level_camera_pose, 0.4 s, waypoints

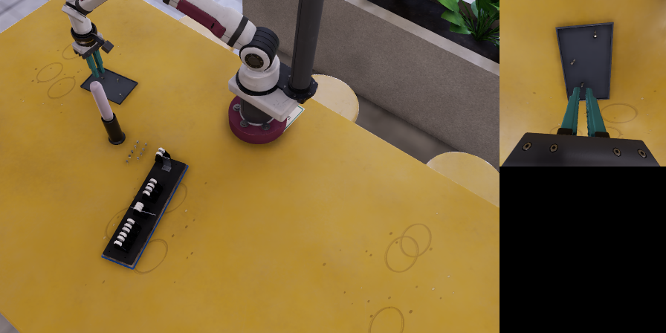R -460 1082 997, -4 100 3, -61 0 -80, 11. Camera 1875, 0 85 52, 100 0 0
R385771499496600503439500420011

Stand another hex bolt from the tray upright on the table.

R388775497497600503435501424011
